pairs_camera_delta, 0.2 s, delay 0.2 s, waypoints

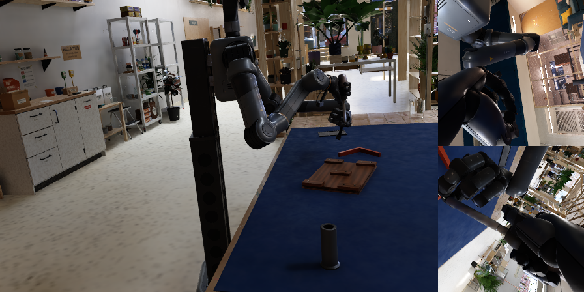R 565 -217 1624, 98 19 -6, 8 -14 99, 0, tips 69 94 79, 23 31 74, 6 27 63, -12 25 61. L 532 -94 1656, 22 28 -93, 89 34 31, 0, tips 18 -40 107, 24 -51 109, 6 -44 68, -13 -41 61. Base. Camera 576, -11 -96 -25

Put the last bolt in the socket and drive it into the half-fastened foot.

R: position x=+0 y=-1 z=+0 rotation rx=-0.1 ry=+0.0 rz=+0.5 thumb thumb_x=-1 thumb_y=+1 thumb_z=+0 index index_x=+0 index_y=+0 index_z=-6 middle middle_x=+0 middle_y=+4 middle_z=-2 ring ring_x=+0 ring_y=+3 ring_z=-6 | L: position x=+0 y=+0 z=+0 rotation rx=+0.5 ry=-0.2 rz=+0.7 thumb thumb_x=+0 thumb_y=+2 thumb_z=+0 index index_x=+0 index_y=-2 index_z=+0 middle middle_x=+0 middle_y=+0 middle_z=+0 ring ring_x=+0 ring_y=+0 ring_z=+0 | base forward=+0 left=+0 turn_left=+0.0
